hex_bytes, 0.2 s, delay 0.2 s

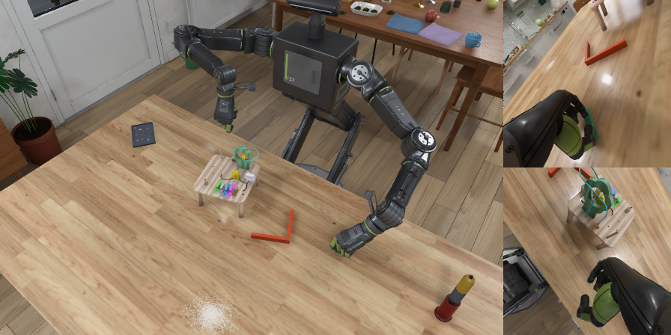R -92 986 1219, 15 86 48, -25 50 -83, 14, tips 17 27 107, 17 67 108, 6 43 74, -10 40 66, -21 39 59. L 286 1129 716, 0 100 1, 98 0 19, 6, tips 18 -32 106, 18 -61 108, 7 -45 63, -10 -42 56, -21 -41 51. Base. Camera 1890, -1 71 70, 100 2 0

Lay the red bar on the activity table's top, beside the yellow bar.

800800800800800800DB58008008008008008008008008008008008008008008007FD7F77927DF833801FFF800800800800800800800800800800800800800800800800800800
